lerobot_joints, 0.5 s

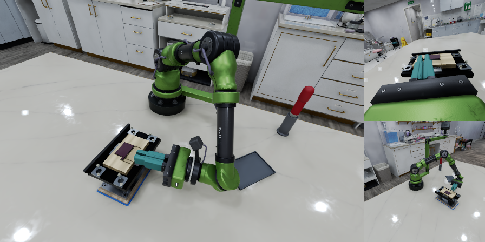R joints -53 59 -13 89 -102 129 -80, 382 110 119, 18 -98 4, -98 -18 2, 5. Camera 607 294 500, -70 -25 -67, -38 92 6
{"j1.pos": -52.5, "j2.pos": 59.3, "j3.pos": -12.6, "j4.pos": 88.6, "j5.pos": -102.0, "j6.pos": 128.6, "j7.pos": -80.3, "grip.pos": 5}

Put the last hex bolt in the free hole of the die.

{"j1.pos": -52.4, "j2.pos": 59.5, "j3.pos": -12.3, "j4.pos": 88.8, "j5.pos": -101.9, "j6.pos": 128.3, "j7.pos": -79.9, "grip.pos": 0}
